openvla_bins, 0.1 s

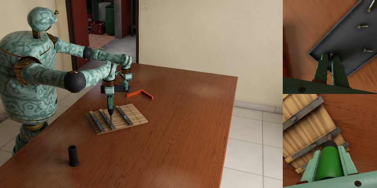R -169 59 1630, 0 89 45, 10 45 -89, 34. L -109 -42 2129, -1 89 45, -39 -42 82, 10. Base. Camera 937, 1 -89 -45

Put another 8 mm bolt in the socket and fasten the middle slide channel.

128 127 127 128 128 128 0 128 128 128 128 128 128 0 128 128 128
